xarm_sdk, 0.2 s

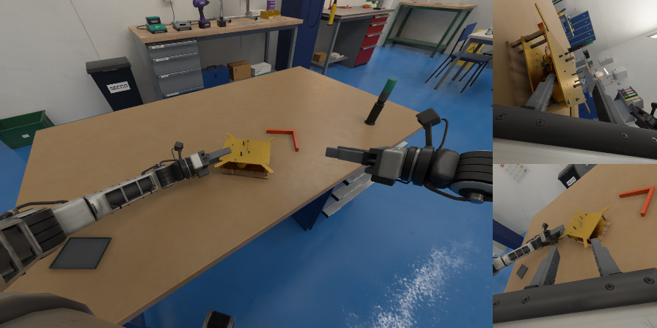R 476 -107 231, 47 81 -34, 71 -58 -40, 50. L 563 202 83, 69 -72 0, -42 -40 82, 58. Base. Head 14 45. Camera 119 19 508, 69 17 -71, 24 -97 0
right.set_servo_cartesian([475.6, -107.4, 230.7, -130.3, -58.1, 5.4])
right.set_gripper_position(389)
left.set_servo_cartesian([562.7, 202.1, 83.0, 90.0, -35.3, 43.8])
left.set_gripper_position(449)
base.move(0.0, 0.0, 0.0)
head.move(13.7, 45.0)

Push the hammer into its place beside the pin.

right.set_servo_cartesian([475.7, -107.5, 230.6, -130.3, -58.1, 5.6])
left.set_servo_cartesian([561.3, 203.9, 84.0, 89.9, -35.3, 43.8])
